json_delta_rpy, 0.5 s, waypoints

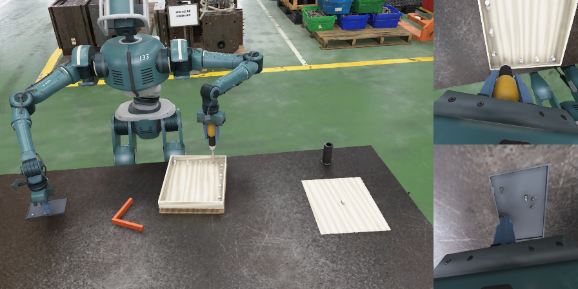R 541 -347 18, 0 0 -100, -98 -18 0, 0. L 332 324 172, 2 -1 -100, -42 -91 0, 36. Base. Camera 1708 280 1035, -84 4 -55, 7 100 -4

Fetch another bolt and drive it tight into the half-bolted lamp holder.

{"right": {"position": {"x": -3.4, "y": -0.9, "z": -4.6}, "rotation": {"roll": -0.1, "pitch": 0.8, "yaw": 0.0}}, "left": {"position": {"x": -0.7, "y": -0.1, "z": 3.0}, "rotation": {"roll": 0.0, "pitch": 0.1, "yaw": 0.0}, "grip": 0.00}, "base": {"forward": -0.1, "left": 0.1, "turn_left": 0.0}}
